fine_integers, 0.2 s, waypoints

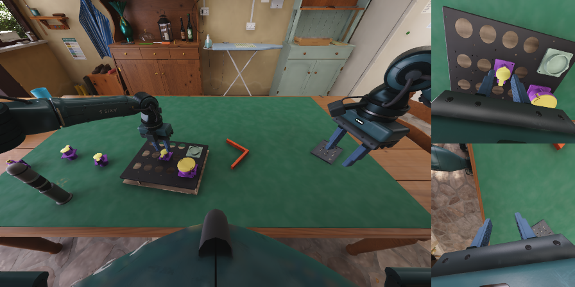R 369 -332 242, -1 0 -100, 98 18 -1, 50. L 533 222 92, 0 -1 -100, -17 -99 1, 36. Base. Head 0 44. Camera 111 0 528, 72 0 -70, 0 -100 0
36935,-33151,24169,-20127,-24052,59,5021,53308,22203,9165,31162,-2654,74,3608,0,0,0,6,7690

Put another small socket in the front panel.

36934,-33161,24157,-20127,-24051,59,5021,53209,22203,11865,31162,-2662,56,3608,2,-2,-1,7,7683
